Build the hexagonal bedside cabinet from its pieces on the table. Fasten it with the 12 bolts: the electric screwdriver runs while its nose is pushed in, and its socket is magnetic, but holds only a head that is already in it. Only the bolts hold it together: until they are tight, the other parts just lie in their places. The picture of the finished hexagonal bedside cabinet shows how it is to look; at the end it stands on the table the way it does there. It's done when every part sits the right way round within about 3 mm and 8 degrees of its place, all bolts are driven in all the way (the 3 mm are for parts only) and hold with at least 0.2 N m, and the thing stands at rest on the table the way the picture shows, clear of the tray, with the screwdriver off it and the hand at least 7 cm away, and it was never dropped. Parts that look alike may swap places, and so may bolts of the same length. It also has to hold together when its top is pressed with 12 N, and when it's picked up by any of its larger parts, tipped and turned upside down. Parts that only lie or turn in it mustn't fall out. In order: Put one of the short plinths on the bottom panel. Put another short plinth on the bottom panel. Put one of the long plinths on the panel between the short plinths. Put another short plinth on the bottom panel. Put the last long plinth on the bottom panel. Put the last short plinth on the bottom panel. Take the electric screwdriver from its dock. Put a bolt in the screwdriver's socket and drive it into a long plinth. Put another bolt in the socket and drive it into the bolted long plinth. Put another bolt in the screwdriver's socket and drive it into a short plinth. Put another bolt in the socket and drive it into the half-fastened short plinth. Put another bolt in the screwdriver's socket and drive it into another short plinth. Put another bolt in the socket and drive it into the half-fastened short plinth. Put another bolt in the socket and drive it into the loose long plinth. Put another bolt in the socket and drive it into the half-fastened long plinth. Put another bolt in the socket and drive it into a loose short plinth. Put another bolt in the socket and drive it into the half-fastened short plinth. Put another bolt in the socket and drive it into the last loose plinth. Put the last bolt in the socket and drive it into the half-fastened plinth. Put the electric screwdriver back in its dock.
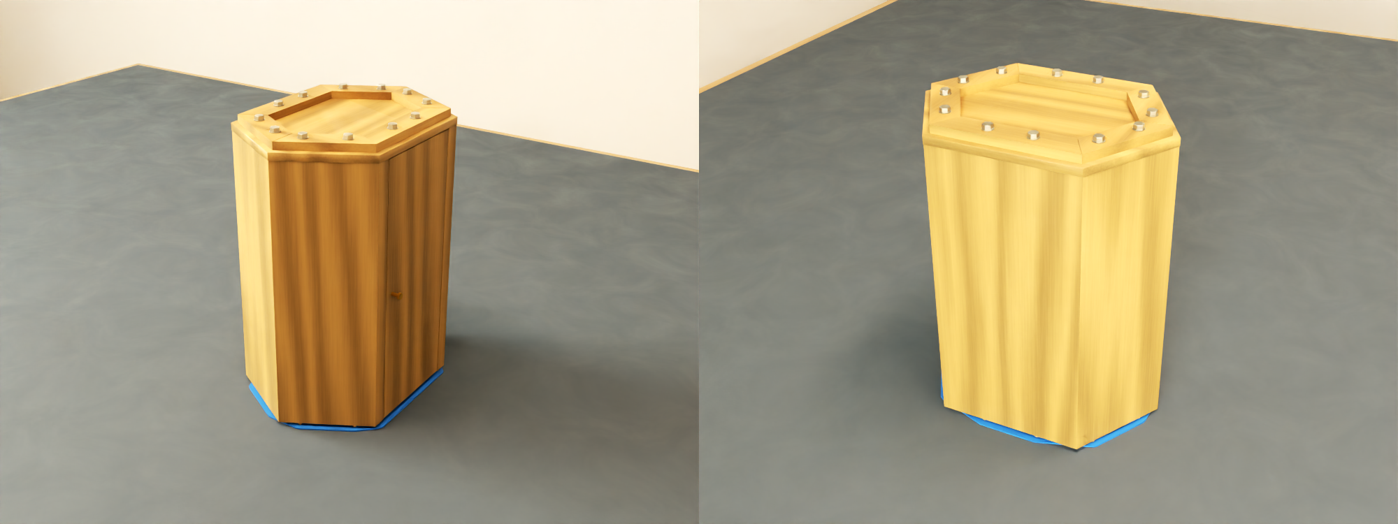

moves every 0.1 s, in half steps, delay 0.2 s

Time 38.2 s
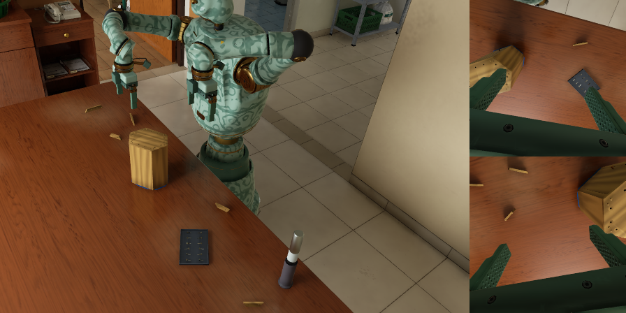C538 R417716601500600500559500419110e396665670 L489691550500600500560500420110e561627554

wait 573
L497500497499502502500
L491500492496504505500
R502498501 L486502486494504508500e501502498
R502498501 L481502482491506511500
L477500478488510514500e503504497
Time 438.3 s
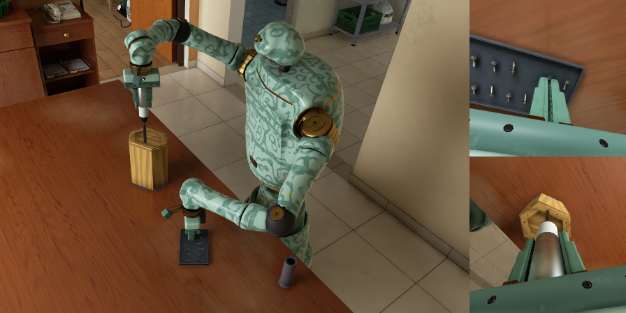C538 R441692555500600500403500475031e463650622 L489781491500600500488500599003e552716458

R500500500
R498500499
R498500499
R500500500
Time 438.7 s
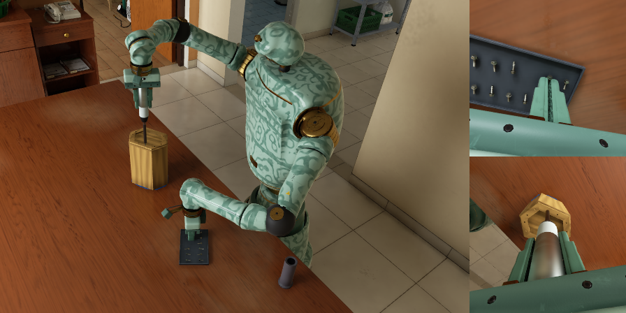C538 R441692555500600500403500475031e463650622 L489781491500600500488500599003e552716458

hold
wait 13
L500500500
R502502501 L500492500
R502506501 L500482500
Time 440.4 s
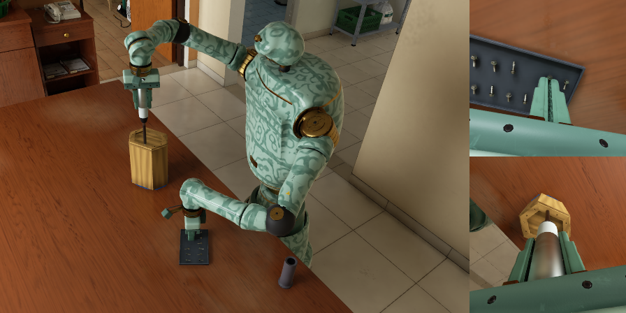C538 R441692554501600500403501475031e463651622 L489781491500600500488500599003e552716458

R502508501 L499466502503502500500
R502506501 L494456508509508502500
R502510501 L483450520518518507500
R502512501 L475448529529528512500
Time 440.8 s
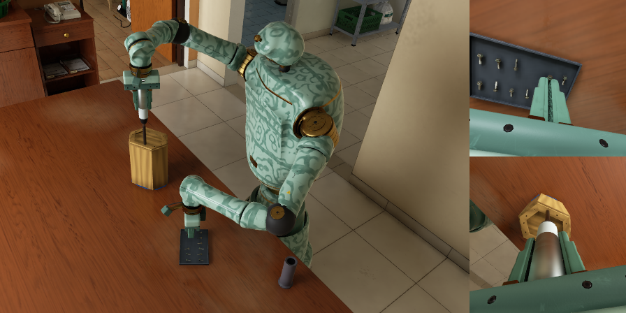C538 R441693555500600500403500475031e462651622 L488776492500600501489499599003e552715457

L469446537538538514500
R500508500 L465448541543542518500
L463448544544544522500e498514509
R499510502 L461448543543542526500
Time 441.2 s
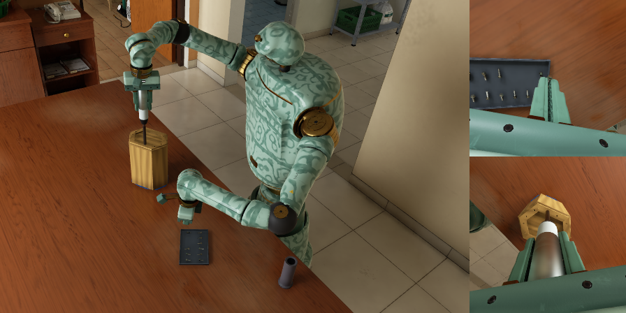C538 R441694555500600500403500475031e462652623 L483766498494597524513477596003e552712455

L461448543544540529500
L460446542543538533500
L458444543541536535500
L458442543542532538500
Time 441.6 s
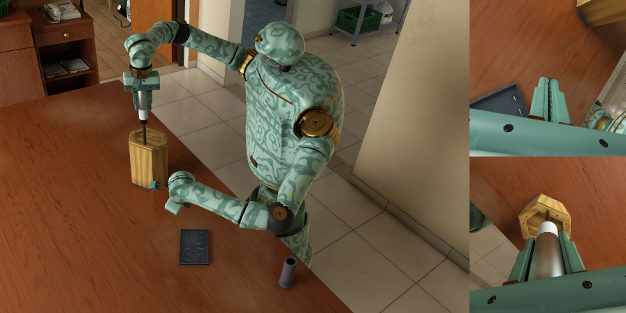C538 R441694555500600500403500475031e462652622 L475755507489583555547455576003e550714457

L460442542540530542500
L462444539539526544500
L463444537539524546500
L463444537541520548500
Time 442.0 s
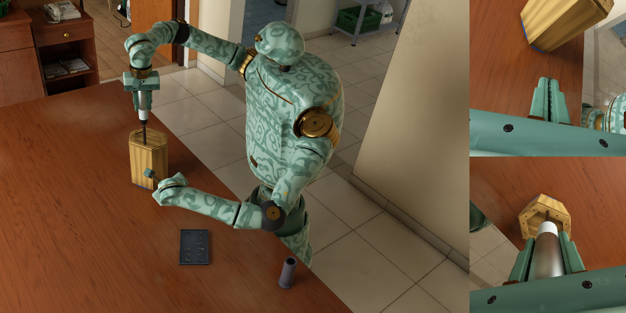C538 R441694555500600500403500475031e462652622 L466742516485559580575455548003e546717462

L465444536540516549500
R502508501 L466444531537514549500
L466442528537510549500
L468446528534508544500
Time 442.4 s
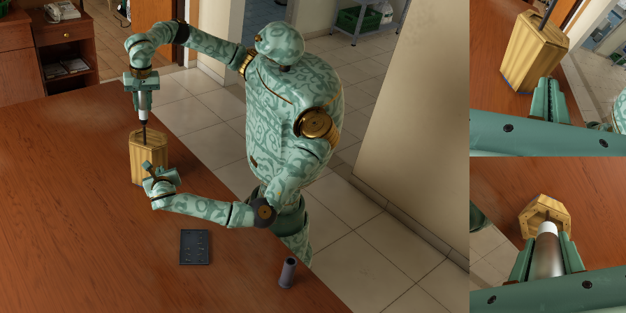C538 R441694555500600500403500475031e462652622 L458731523482527595593474525003e540722469

R500508503 L478462523525504532500
L486478514514502520500
R502508501 L495490506
hold
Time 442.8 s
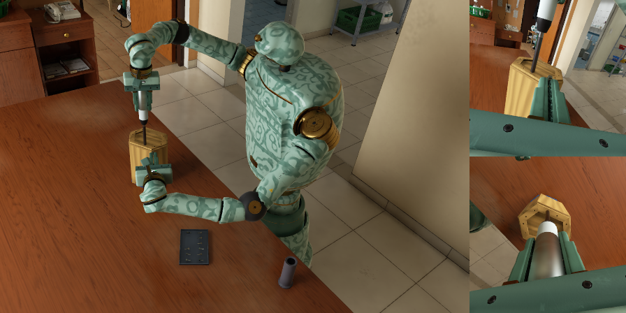C538 R441695555500600500403500475031e462652623 L452721528483502599598497517003e534724477

R502508501 L502500501500500500500
hold
hold
hold
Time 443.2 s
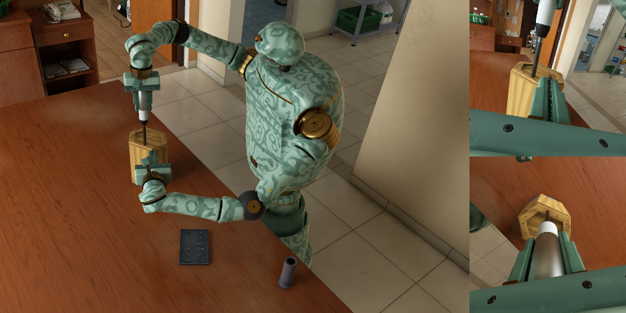C538 R441695555500600500403500475031e462652623 L452720529483500599599499517003e533724478

hold
hold
hold
R502508501
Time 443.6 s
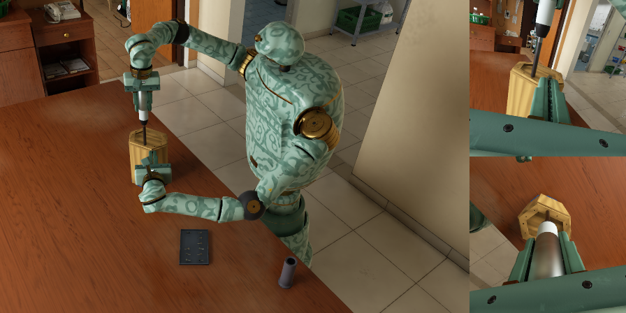C538 R441695555500600500403500475031e462652623 L452720529483500599599499517003e533724478

hold
hold
hold
hold
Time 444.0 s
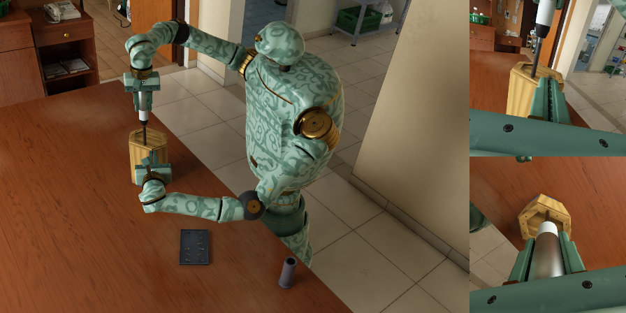C538 R441695555500600500403500475031e462652623 L452720529483500599599499517003e533724478

hold
hold
hold
R502508501
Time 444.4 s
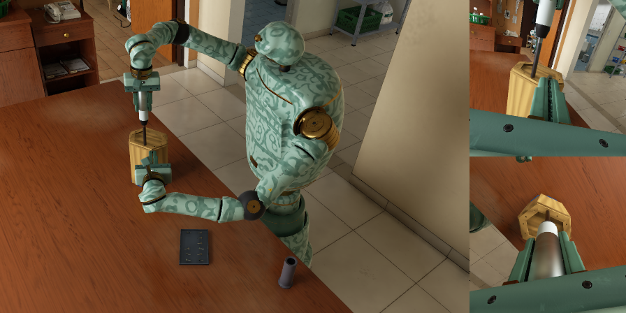C538 R441695555500600500403500475031e462652623 L452720529483500599599499517003e533724478

hold
R502508501
hold
hold
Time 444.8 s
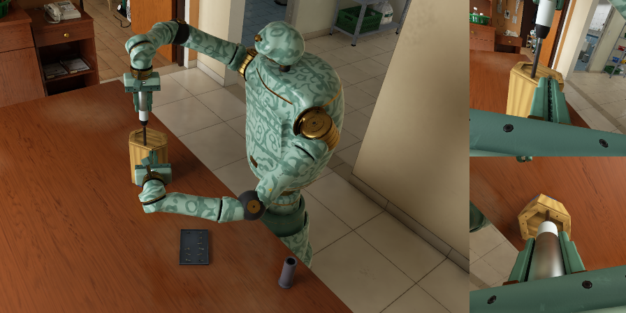C538 R441695555500600500403500474031e462652623 L452720529483500599599499517003e533724478

hold
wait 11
R502498501
R502488501
R502472501 L500498500
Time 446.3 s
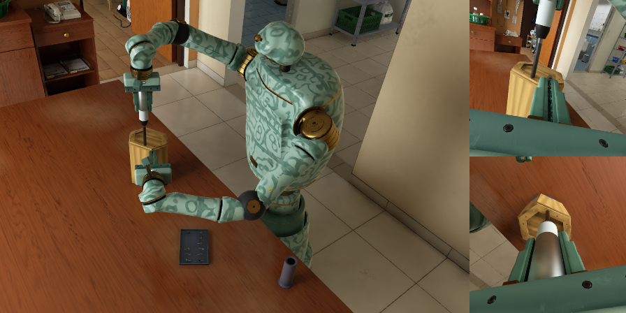C538 R441695555500600500403500475031e462652623 L452720529483500599599499517003e533724478

R502452501
R502430501 L502498507
R503424503 L501500517
R515432504 L498502530
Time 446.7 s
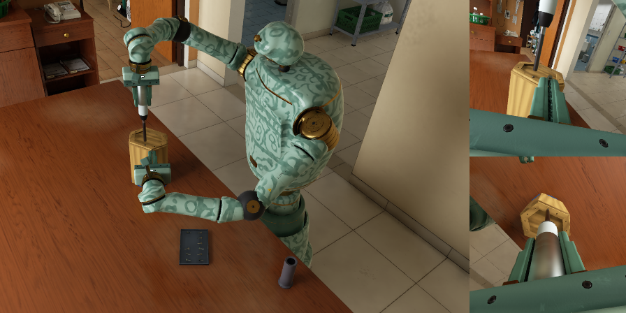C538 R441688555501600500403501475031e463649622 L452720529483500599599499517003e533724478

R526450506 L496502541
R530468507 L497500550
R528482508 L493498555
R517492504 L491500558
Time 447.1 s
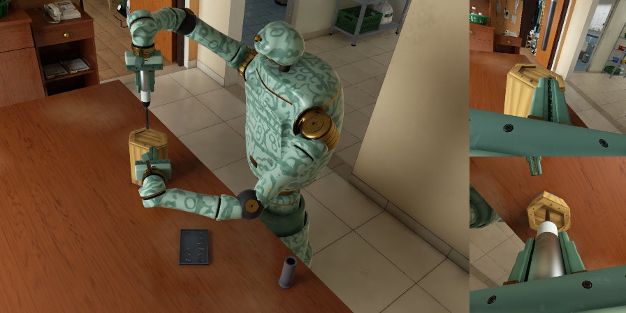C538 R444676556501600500403501475031e468641620 L451721536483500599599499517003e532725480

L489500556
L492500553
R503498500 L493500549
L495500540e491508526
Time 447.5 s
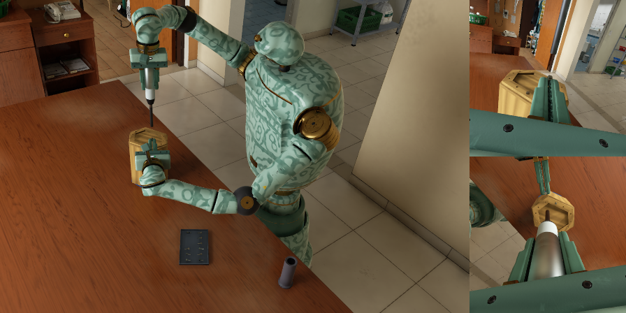C538 R447675556501600500403501475031e469640622 L449721548483500599599499517003e530727486

L497498526
L500498513
hold
hold
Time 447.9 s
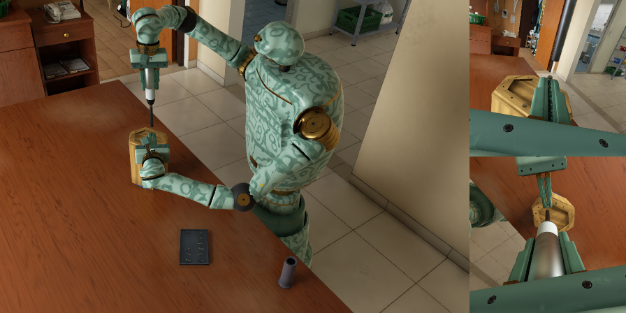C538 R447675556501600500403501475031e468640622 L447721555483500599599499517003e528728491

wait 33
L502496501
L502486507
L502480510
L501480508
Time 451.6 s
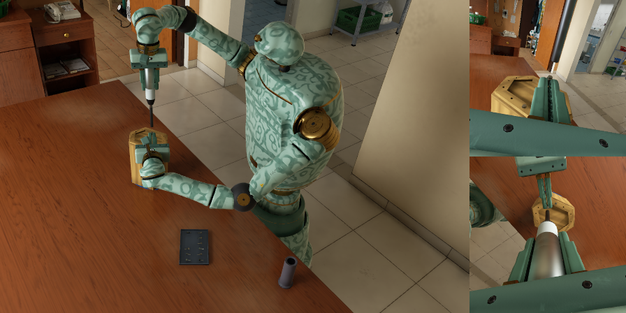C538 R447675556501600500403501475031e468640622 L448720555483500599599499517003e528728491

L500484506
L500486503
L502490501
L503490500
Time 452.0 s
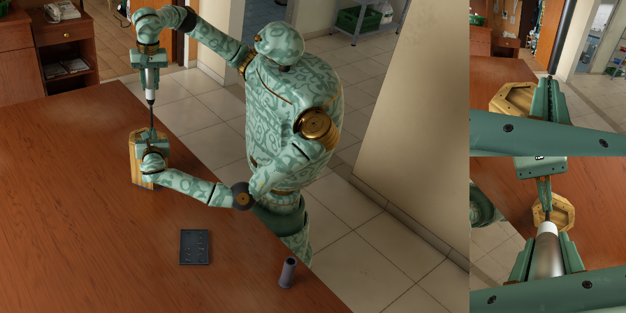C538 R447675556501600500403501475031e468640622 L447717557483500599599499517003e527727491

L503490500
L503488500
L503486500
L503486500
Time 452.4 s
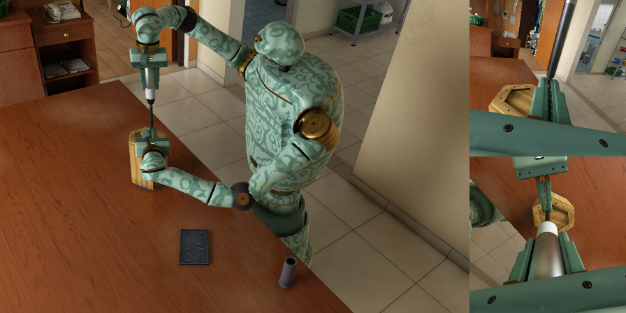C538 R447674556501600500403501475031e469640622 L448715557483501599599499517003e527727491

L503488500
L502490501502500501509
hold
L502498501
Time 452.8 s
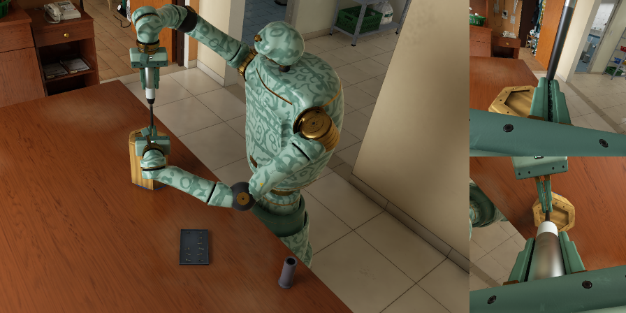C538 R447674556501600500403501475031e469640622 L448714556483501599599499517003e527727490

L502502501
L502504501
L502502501
hold
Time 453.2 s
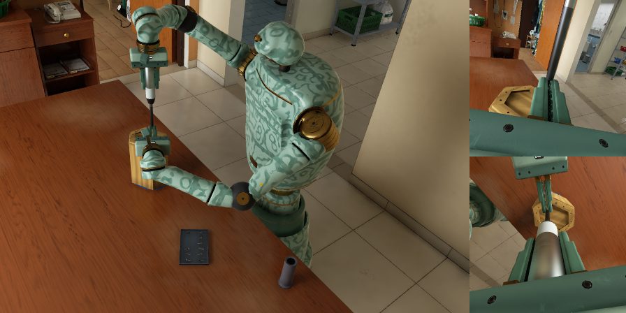C538 R447674556501600500403501475031e469639622 L448714556483501599599499517003e527727490

hold
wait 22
L502500501502500501514
L502500501502500501511
R502498501
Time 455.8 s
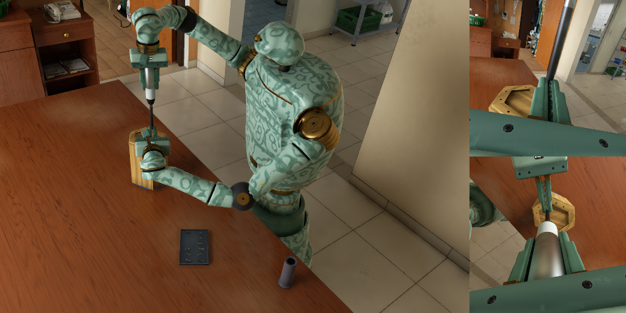C538 R447675556501600500403501475031e469640622 L448715557483501599599499517003e527727490

hold
L504498493
L505498478
L510498454498500499500
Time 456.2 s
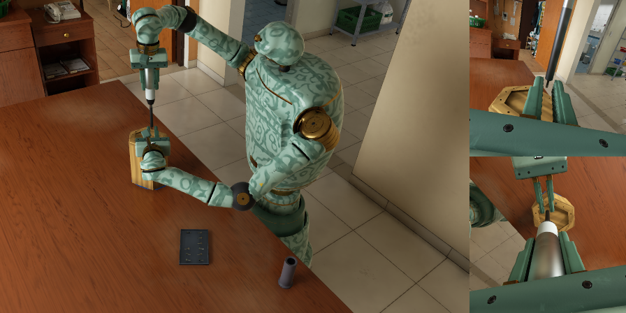C538 R447675556501600500403501475031e468640622 L448715557483500599599499517014e527727491

L514498428
R500498500 L521506416494500492497
R493502499 L527522418484498479496
R484506500 L535536427474494465500
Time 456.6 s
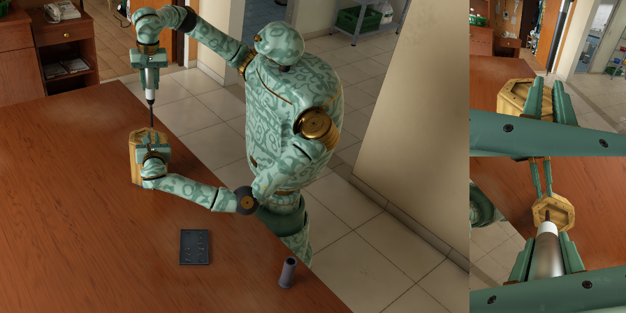C538 R447675556501600500403501475031e468640622 L450715545483501599598498517014e530726485

R473512504 L541546433468492454500
R465516507 L544552435463490451500e536474442
R460518510 L543554437462486449500
R463518510 L540556437460482451500
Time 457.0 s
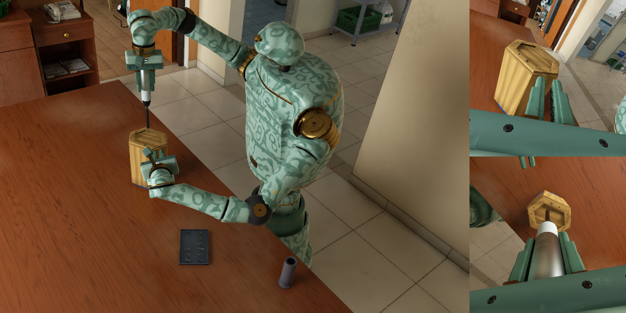C538 R443677556501600500403501475031e468641621 L457723529482525595594476524010e537723472

R471518507 L538556433460480451500
R483522504 L538556430461476454500
R496522502 L539552429461472456500
R502516501 L541550430458470460500
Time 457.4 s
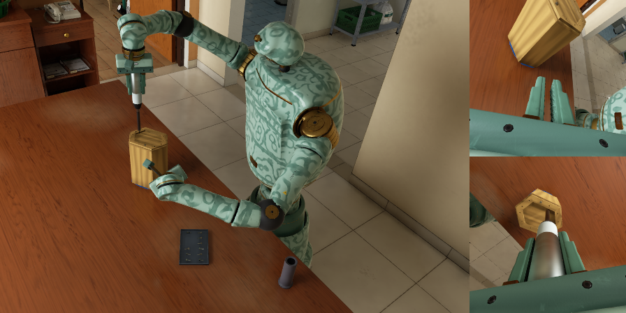C538 R435682558501600500403501475031e466644621 L466735515484556581576454547010e544716462

R503506500 L542546431458468462500
L542546431459464465500
L543546434457462467500
L543544434456460471500e520486486
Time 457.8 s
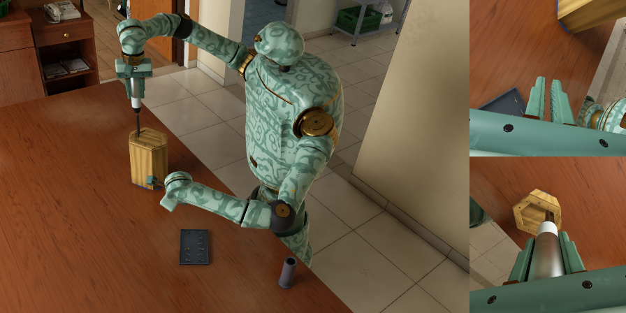C538 R435685558501600500403501475031e465646622 L474746500488581557547454575010e551710455

L543546434457458474500
L541546433457458479500
L537546434457458482500
L533546442463464485500
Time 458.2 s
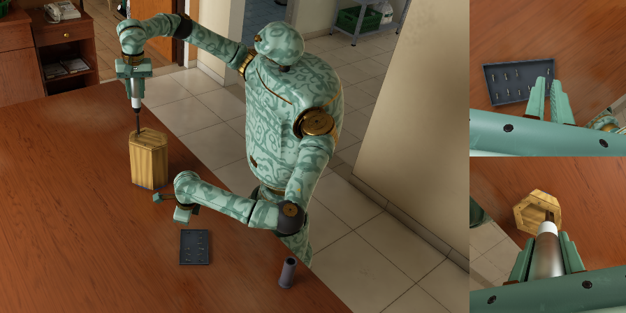C538 R435685558501600500403501475031e465646621 L483756486494596527513474596010e556706451

L526546457472472490500
L518550473482482493500
L510554488
L503548497496498499500
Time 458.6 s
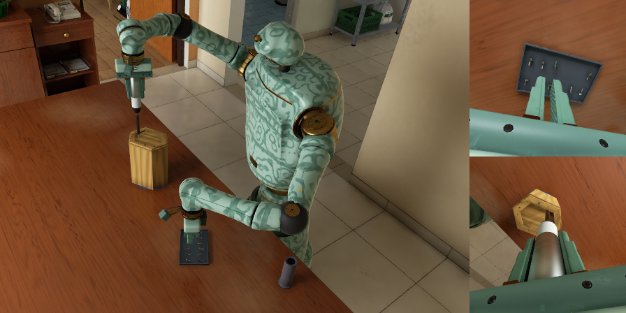C538 R435685558501600500403501475031e465646622 L489766475499600502488497599010e558706450

L502534501
L502518501
L502506501
L502500501
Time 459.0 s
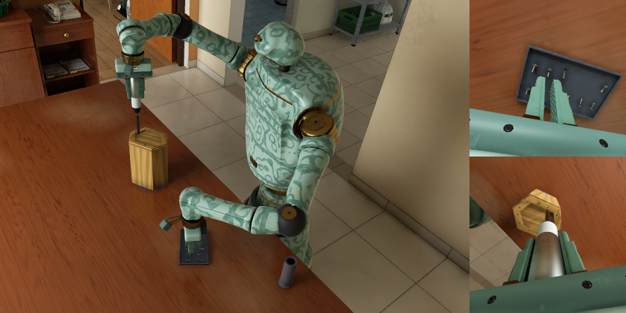C538 R435685558501600500403501475031e465646622 L490775474501600500486500599010e558710452

hold
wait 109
R502500501 L500502500
R501510498 L500510500
R501518496 L503516500
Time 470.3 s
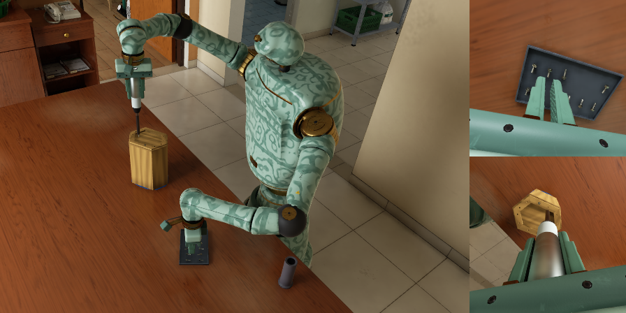C538 R435685558501600500403501475031e465646622 L490776474500600500486500599010e558710452

R501516496 L503516500
R501512498 L501514498
R503508500 L500510500
R503506500 L500508500
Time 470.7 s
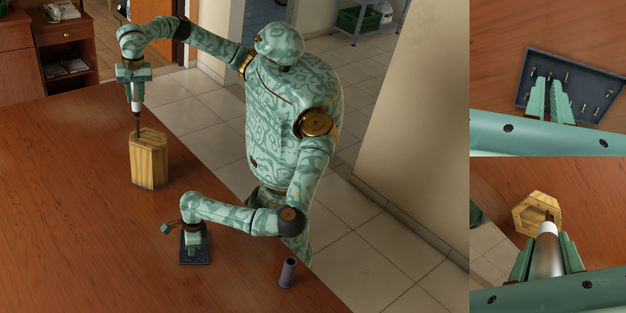C538 R435689557501600500403501475031e464648621 L490779474500600500486500599010e558711452

R500504500 L500508500
R500504500 L502508501
R502506501
R503506500 L502502501
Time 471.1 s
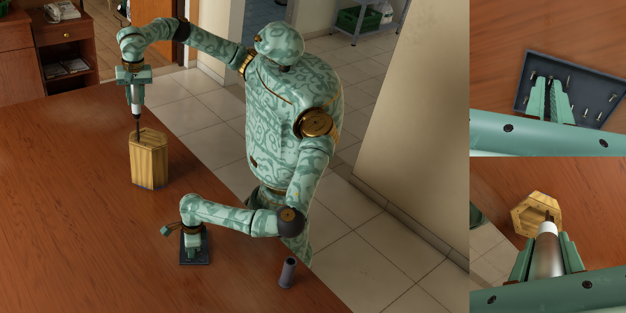C538 R435691557501600500403501475031e463649622 L490781474500600500486500599010e558713453

hold
hold
hold
R502496501 L502502501500500500497
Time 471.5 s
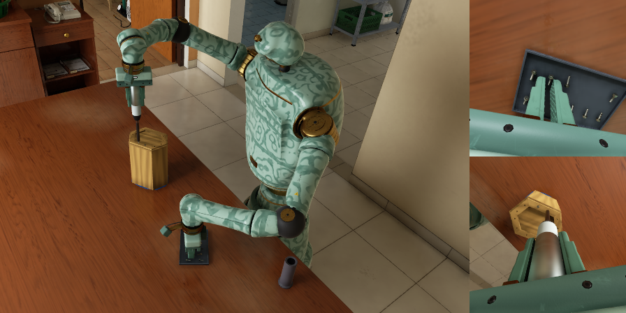C538 R435692557501600500403501475031e463650622 L490781474500600500486501599010e558713453

hold
L503502500500500500497
hold
hold
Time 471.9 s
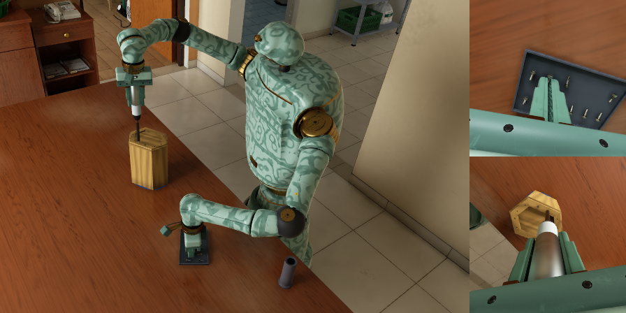C538 R435692557501600500403501475031e463650622 L490781474500600500486500599002e558713453

L503502500500500500509
hold
hold
hold
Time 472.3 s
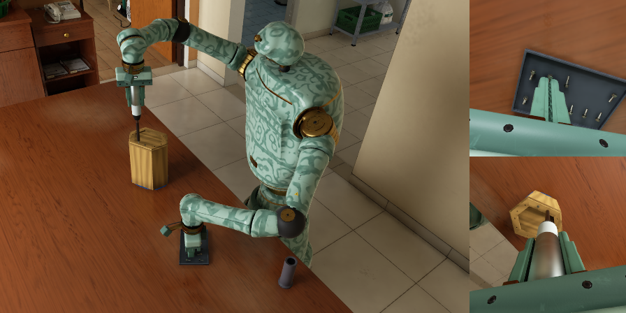C538 R435692557501600500403501475031e463650622 L490781474500600500486500599002e558713453

hold
hold
hold
hold
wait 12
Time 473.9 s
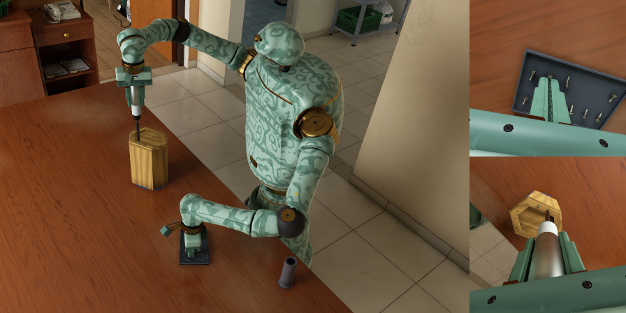C538 R435692557501600500403501475031e463650622 L490781474500600500486500599003e558713453

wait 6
R503500500 L502498501
R503504500 L502492501
R503506500 L500478503
R502506501 L497462503503502500500
R502506501 L490452515512510505500
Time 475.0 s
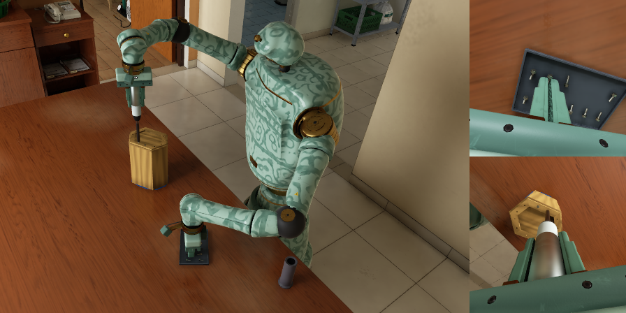C538 R435693557500600500403501475031e463650622 L490781474500600500486500599003e558713453

R502508501 L480452533523522509500
R500508500 L470452548534534513500
L464450556540542515500
L462448557544544519500
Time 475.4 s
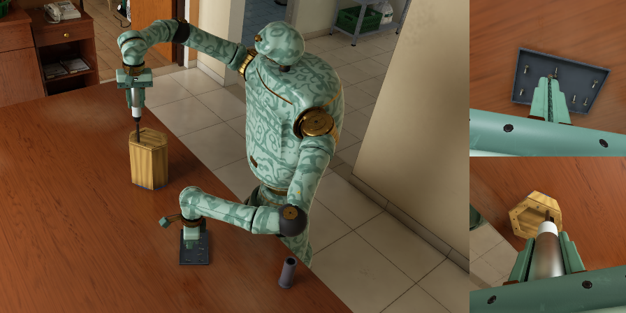C538 R435694557500600500403500475031e463651622 L488772477497600508494492599003e558709452

R502506501 L461448559544542522500
L460448560543542526500
R500506500 L458446562542540530500
R500508500 L460442563541538535500
